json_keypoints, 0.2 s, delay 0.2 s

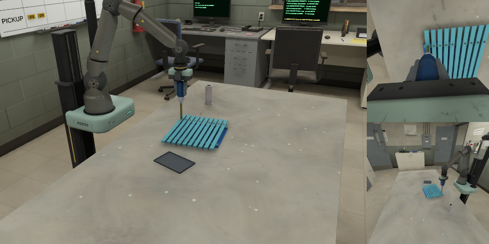R 451 143 169, 0 0 -100, 99 13 0, 33. Base. Camera 1155 -1228 725, -41 81 -42, 90 44 -2
{"arm": {"points": [451.1, 142.3, 288.9, 424.2, 139.2, 169.0, 477.2, 146.0, 168.8]}, "base": [0.0, 0.0, 0.000]}

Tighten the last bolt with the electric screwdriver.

{"arm": {"points": [451.1, 142.2, 284.9, 429.6, 140.1, 165.0, 471.8, 145.2, 164.9]}}
